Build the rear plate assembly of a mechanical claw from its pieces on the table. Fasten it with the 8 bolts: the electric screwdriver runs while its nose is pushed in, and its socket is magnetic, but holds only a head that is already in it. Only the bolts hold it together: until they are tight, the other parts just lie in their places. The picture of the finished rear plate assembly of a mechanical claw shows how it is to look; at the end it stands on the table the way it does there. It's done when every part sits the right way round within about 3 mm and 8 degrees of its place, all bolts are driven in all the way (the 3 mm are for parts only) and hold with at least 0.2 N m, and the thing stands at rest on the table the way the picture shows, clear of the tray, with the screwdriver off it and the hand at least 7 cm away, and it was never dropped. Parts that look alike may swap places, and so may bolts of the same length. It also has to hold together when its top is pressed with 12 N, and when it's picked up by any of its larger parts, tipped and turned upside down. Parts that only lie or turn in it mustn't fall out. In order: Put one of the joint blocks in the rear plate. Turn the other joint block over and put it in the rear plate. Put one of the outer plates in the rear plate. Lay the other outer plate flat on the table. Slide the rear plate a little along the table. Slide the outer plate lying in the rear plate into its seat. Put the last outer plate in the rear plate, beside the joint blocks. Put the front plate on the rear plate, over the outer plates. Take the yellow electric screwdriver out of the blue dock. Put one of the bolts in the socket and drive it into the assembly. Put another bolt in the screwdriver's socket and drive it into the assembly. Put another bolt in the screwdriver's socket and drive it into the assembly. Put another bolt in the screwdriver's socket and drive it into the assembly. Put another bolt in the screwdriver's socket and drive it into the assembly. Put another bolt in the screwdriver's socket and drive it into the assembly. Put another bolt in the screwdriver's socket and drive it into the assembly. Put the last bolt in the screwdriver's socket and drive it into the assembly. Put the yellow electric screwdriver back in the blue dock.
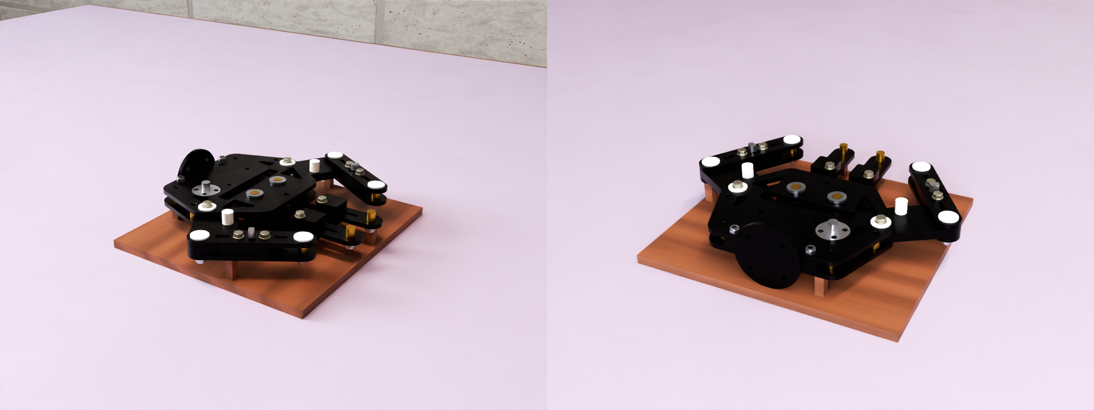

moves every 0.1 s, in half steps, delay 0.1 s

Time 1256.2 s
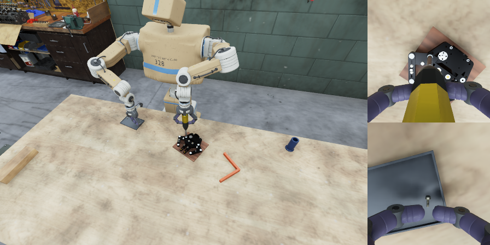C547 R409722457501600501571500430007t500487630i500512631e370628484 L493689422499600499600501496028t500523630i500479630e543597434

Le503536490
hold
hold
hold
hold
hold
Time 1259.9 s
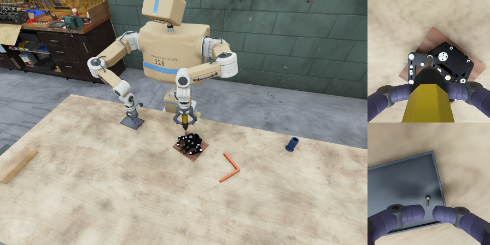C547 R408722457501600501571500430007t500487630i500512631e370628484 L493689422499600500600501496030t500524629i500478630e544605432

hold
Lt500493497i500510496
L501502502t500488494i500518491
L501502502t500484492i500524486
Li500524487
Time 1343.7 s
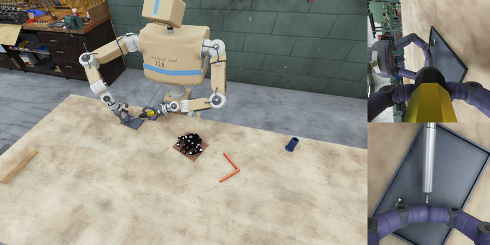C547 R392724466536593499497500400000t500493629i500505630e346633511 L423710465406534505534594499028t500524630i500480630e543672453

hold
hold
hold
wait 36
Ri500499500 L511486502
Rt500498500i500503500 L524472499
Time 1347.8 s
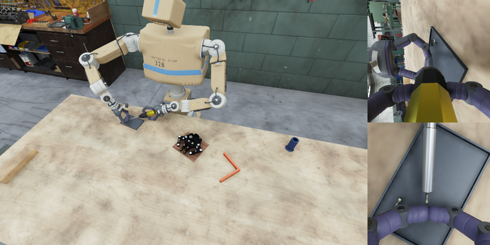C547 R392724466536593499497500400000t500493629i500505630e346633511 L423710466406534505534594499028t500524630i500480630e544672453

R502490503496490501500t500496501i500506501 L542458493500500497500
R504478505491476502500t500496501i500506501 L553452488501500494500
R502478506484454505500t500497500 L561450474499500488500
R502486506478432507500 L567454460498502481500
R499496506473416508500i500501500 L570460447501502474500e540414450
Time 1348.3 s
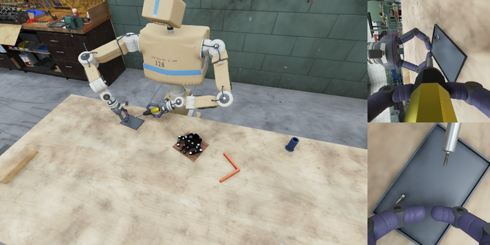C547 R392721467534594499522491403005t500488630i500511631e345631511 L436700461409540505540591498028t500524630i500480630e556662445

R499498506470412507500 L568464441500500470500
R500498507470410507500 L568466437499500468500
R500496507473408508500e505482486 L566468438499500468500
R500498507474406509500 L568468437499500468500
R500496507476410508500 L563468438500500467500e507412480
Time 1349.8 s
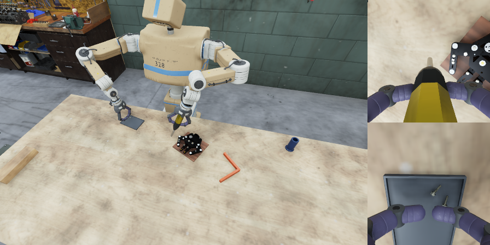C547 R389722472514599500530496595006t500488630i500511631e348621505 L484682413469595504595532497028t500524630i500480630e554608433

R500498507488408507500 L551484442498500467500e432440506
R500498507488406507500e507502490 L553486440498498467500e422448509
R499500508490404507500 L554492442497498472500
R499498508490406507500 L552500449496500478500
R500496507490404507500 L547510460498500484500
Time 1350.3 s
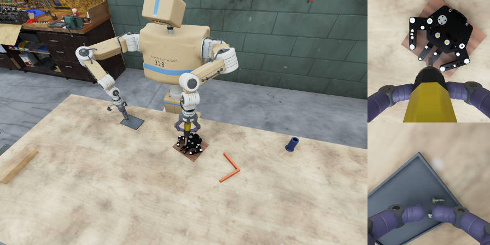C547 R388722473508600499447505585006t500488630i500511631e350620503 L498681398495600503600506497028t500524630i500479630e539598434

R499496506493406508500e505506494 L537514472e477508500
R499498508495406506500 L526510485
R499500508495406506500
R499498508496406508500e507502490 L504496502
R499498506498408507500
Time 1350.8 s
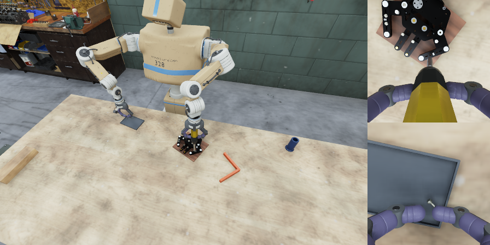C547 R387722474503600498401504515006t500488630i500511631e351620501 L504684392499600503600501496028t500524630i500479630e537599434

R499498506499422506500 L502496503499500498500
R499498506500442503500
R501498504500466503500 L501496504
hold
R501496502500496500500
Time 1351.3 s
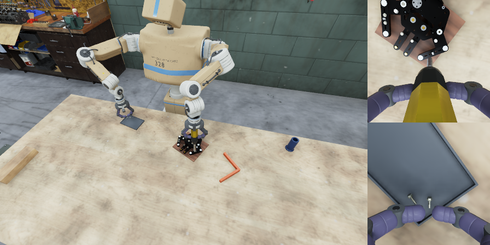C547 R387722475500600499407500463006t500488630i500511631e352620500 L504684392500600502600500496028t500524630i500479630e537599434

hold
hold
hold
hold
hold
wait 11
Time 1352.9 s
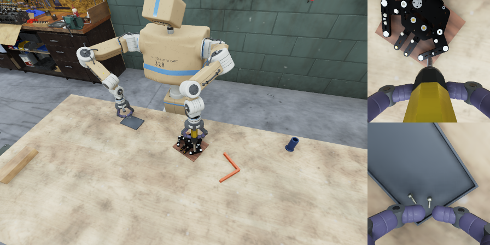C547 R387722475501600499408500462006t500488630i500511631e352620500 L504684392500600502600500496028t500524630i500479630e537599434

hold
hold
hold
hold
hold
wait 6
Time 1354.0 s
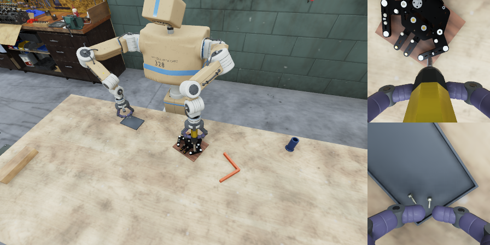C547 R387722475501600499408500462006t500488630i500511631e352620500 L504684392500600502600500496028t500524630i500479630e537599434

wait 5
L502498506
L501502512
L501504512
L502504509
L504504505
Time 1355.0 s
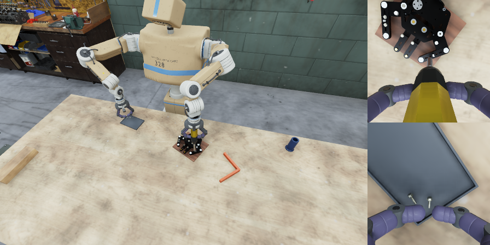C547 R387722475501600499408500462006t500488630i500511631e352620500 L504685393500600502600500496028t500524630i500479630e538600434

L502502503
L502500503
L501500504
L501500504
L501500504
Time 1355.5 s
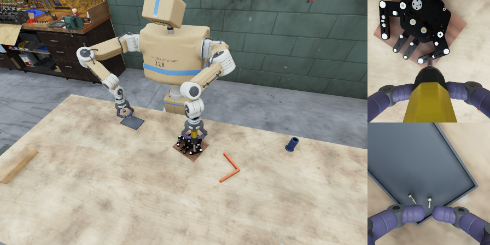C547 R387722475501600499408500462006t500488630i500511631e352620500 L504687393500600502600500496028t500524630i500479630e538601433

hold
L502500503
R501498502
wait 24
L502496503
L502494503
L502492503
L504492505
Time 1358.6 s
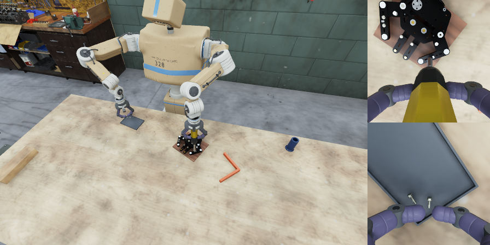C547 R387722475501600499408500462006t500488630i500511631e352620500 L504687393500600503600500496028t500524630i500479630e538601434

hold
hold
L501496504
L501498504
hold
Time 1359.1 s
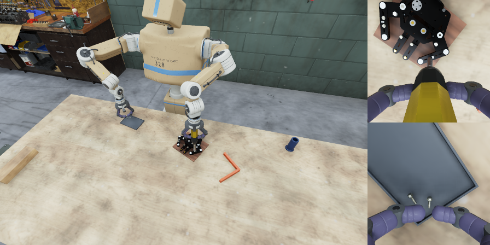C547 R387722475501600499408500462006t500488630i500511631e352620500 L505687394500600502600500496028t500524630i500479630e539601434

L502498503
L502498503
hold
hold
hold
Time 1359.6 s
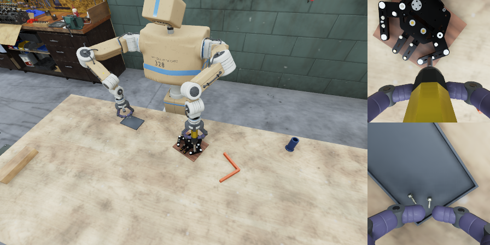C547 R387722475501600499408500462006t500488630i500511631e352620500 L505687394500600502600500496028t500524630i500479630e539601433

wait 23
L501498504
L501502504
hold
L501500502
hold
L502500503
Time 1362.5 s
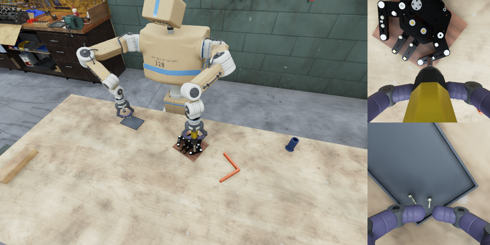C547 R387722475501600499408500462006t500488630i500511631e352620500 L504688394500600503600500496028t500524630i500479630e539602433

L502500503
L502500503
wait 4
Le499524496
Le499524496
Le499524496
Le499524496
Le499524496
Le499524496
Le499524496
Le499524496
Le498524494
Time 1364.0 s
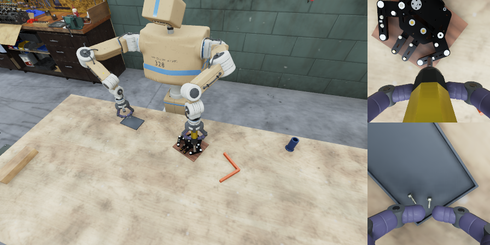C547 R387722475501600499408500462006t500488630i500511631e352620500 L505689394500600502600500496028t500524630i500479630e539602433

hold
hold
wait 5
Li500522487
L501500504t500487494i500517491
L501502504t500491495i500513494
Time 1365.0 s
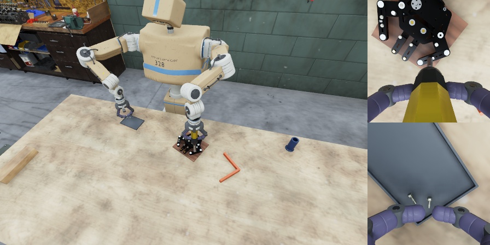C547 R387722475501600499408500462006t500488630i500511631e352619500 L504689394500600502600500496028t500524630i500479630e539605432

L502502503498500501500t500493497i500510496
Lt500494497i500507497
Lt500496498i500506498
L502502503t500496499i500505499
L502502503497500500500t500497499i500504499
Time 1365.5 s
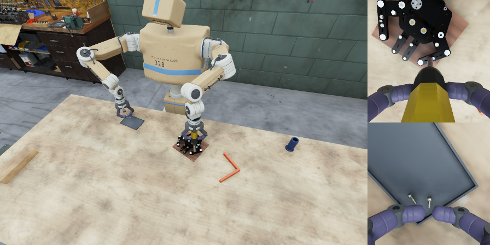C547 R387722475501600499408500462006t500488630i500511631e352619500 L504689394500600502600500496029t500524630i500478630e540605432

hold
Lt500498499
L501502502i500504499
L501502502498500501500i500503500
hold
Lt500498500
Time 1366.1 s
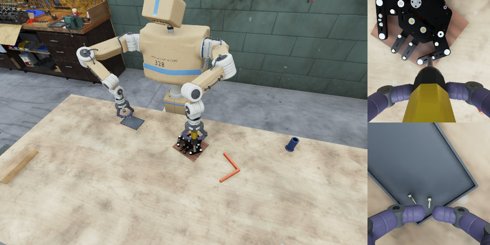C547 R387722475501600499408500462006t500488630i500511631e352619500 L505689394500600500600500496030t500524629i500478630e541605432

hold
hold
hold
hold
Le496534495
